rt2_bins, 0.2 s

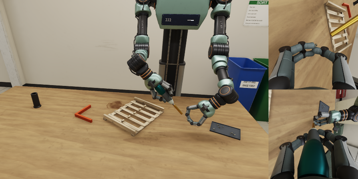R 531 -67 199, 4 68 -73, 12 73 68, 21, tips 0 -20 145, 12 19 146, -12 16 146. L 527 52 72, 1 -71 -71, -66 -54 53, 0, tips 0 5 128, 12 -5 129, -12 -3 130. Base. Camera 1306 -138 605, -90 -11 -43, -13 99 1

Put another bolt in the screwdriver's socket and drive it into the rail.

0 130 137 119 128 142 112 242 128 128 128 128 128 128 128 128 128 128 126 130 128 128 128 255 128 128 128 128 128 128 128 128 128 128 128 128
